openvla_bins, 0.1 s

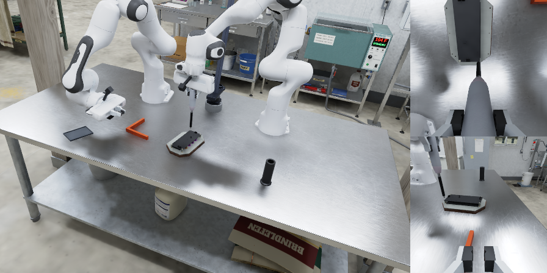R -395 -112 1445, 91 37 -18, -36 48 -80, 12. L -57 -195 1434, -9 84 53, -86 -34 39, 32. Camera 842, 8 -84 -54

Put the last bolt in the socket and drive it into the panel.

128 128 128 128 128 128 38 128 130 129 128 128 128 0
